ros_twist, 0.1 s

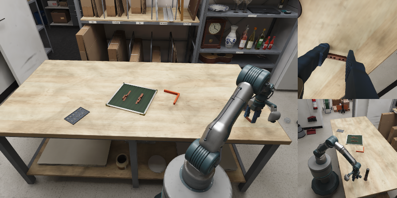R 416 -435 36, -11 -4 -99, -91 -39 12, 45. Base. Camera -471 240 926, 77 2 -63, 3 -100 1

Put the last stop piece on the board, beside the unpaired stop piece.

twist: {linear: {x: 0.001, y: 0.005, z: 0.019}, angular: {x: -0.07, y: -0.04, z: -0.09}}
gripper: {position: 0.035}
cmd_vel: {linear: {x: 0.000, y: 0.000}, angular: {z: 0.00}}
